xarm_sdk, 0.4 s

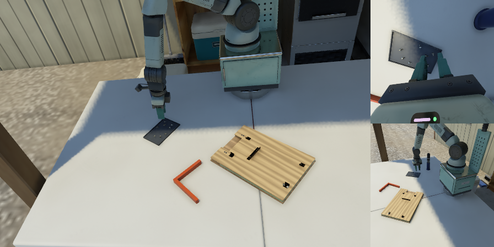R 230 -398 822, -7 -12 -99, -100 0 7, 28. Camera 1205 -51 1654, -72 -19 -67, -10 98 -16
arm.set_servo_cartesian([230.2, -397.9, 822.3, 176.2, -6.7, -89.6])
arm.set_gripper_position(257)

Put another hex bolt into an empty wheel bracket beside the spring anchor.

arm.set_servo_cartesian([220.3, -408.9, 802.2, 175.9, -5.4, -87.0])
